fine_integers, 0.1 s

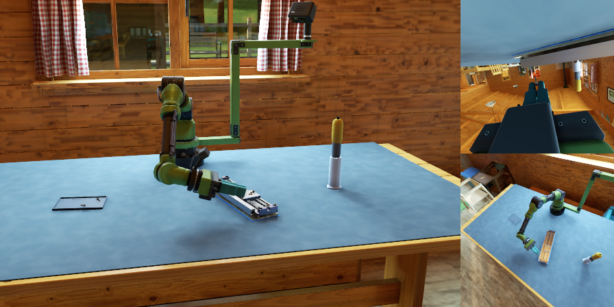R 546 109 76, 16 95 -26, -99 15 -3, 6. Camera 1844 -194 570, -94 20 -28, 20 98 0
54567,10901,7594,-12824,14672,9470,603

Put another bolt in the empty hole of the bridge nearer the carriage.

56782,13917,6892,-11747,14310,9467,8
